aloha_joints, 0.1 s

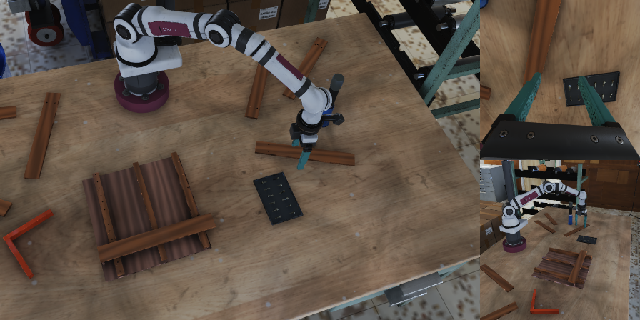R joints -42 60 55 -22 77 122, 403 363 83, 1 0 -100, 98 -20 1, 67. Camera 1003 -117 1210, -47 24 -85, 32 94 8
[-0.738, 1.046, 0.952, -0.389, 1.344, 2.137, 0.84]

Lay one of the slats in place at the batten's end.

[-0.806, 1.087, 0.899, -0.385, 1.358, 2.340, 0.80]
